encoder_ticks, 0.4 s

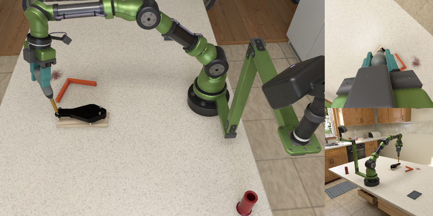R joints 1 44 7 47 -17 89 -72, 595 72 240, 23 25 -94, 74 -67 1, 38. Camera 249 765 891, -5 -64 -77, -100 8 0
2059,2546,2122,2584,1856,3065,1227,38

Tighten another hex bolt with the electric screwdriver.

2059,2548,2123,2586,1858,3060,1228,29
